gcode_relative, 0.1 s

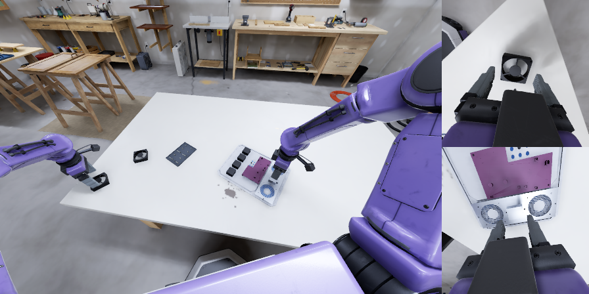R 408 -340 87, 1 0 -100, 68 -74 1, 49. L 586 477 56, -1 0 -100, 91 41 0, 85. Base. Camera 126 -17 654, 64 -15 -75, -22 -97 0

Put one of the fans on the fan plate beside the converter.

T2 G91 G1 X0.1 Y0.2 Z-0.5
